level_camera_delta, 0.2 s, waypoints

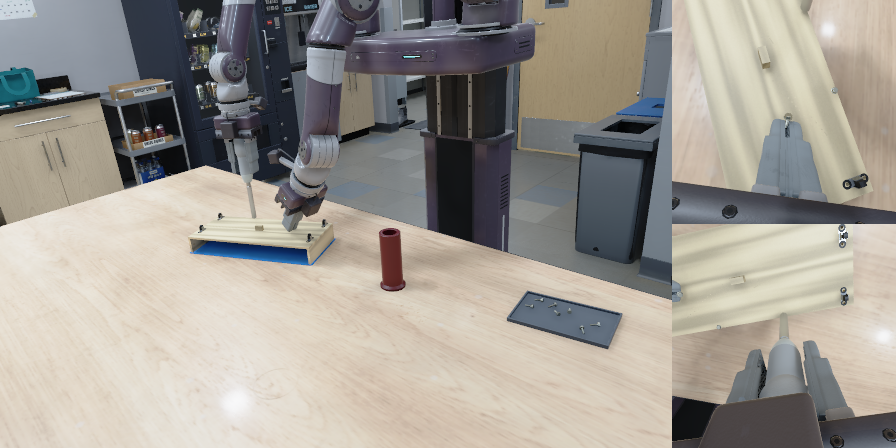R -245 315 1144, 0 100 0, -93 0 37, 35. L -144 419 1028, -39 81 43, 74 0 67, 2. Base. Camera 487, -4 39 92, 99 10 0

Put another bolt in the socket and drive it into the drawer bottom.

R500500500500500500465 L500500500500500500498 B500500500
